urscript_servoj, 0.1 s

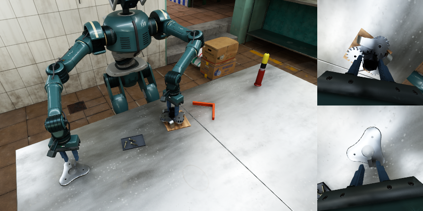R joints 74 51 -83 42 -93 78 12, 539 -527 54, 1 0 -100, -38 -93 -1, 34. L joints 89 10 -108 72 -85 73 -17, 511 21 71, -1 1 -100, -98 -19 0, 46. Torso joints 363. Base. Camera 1256 -461 806, -70 37 -62, 49 87 -3
servoj([1.2853, 0.8980, -1.4439, 0.7384, -1.6151, 1.3677, 0.2179]) # right
rq_move(175) # right
servoj([1.5549, 0.1680, -1.8826, 1.2561, -1.4854, 1.2765, -0.2973]) # left
rq_move(149) # left
set_torso([0.363])
set_base([0.000, 0.000, 0.0000])

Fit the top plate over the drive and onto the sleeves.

servoj([1.2515, 0.8789, -1.4404, 0.7034, -1.6083, 1.3291, 0.2080]) # right
rq_move(203) # right
set_base([0.000, 0.000, 0.0001])
